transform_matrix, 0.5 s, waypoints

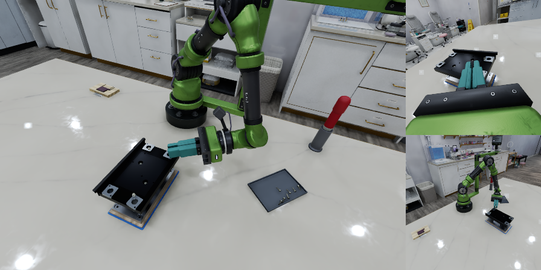R 294 104 117, 50 -85 -16, -86 -51 -1, 6. Camera 607 294 500, -70 -25 -67, -38 92 6
matrix: 0.074 -0.862 0.502 0.294 -0.141 -0.507 -0.850 0.104 0.987 -0.008 -0.159 0.117; gripper: 0.006

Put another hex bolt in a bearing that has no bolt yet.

matrix: 0.074 -0.862 0.502 0.294 -0.142 -0.507 -0.850 0.104 0.987 -0.008 -0.160 0.116; gripper: 0.000
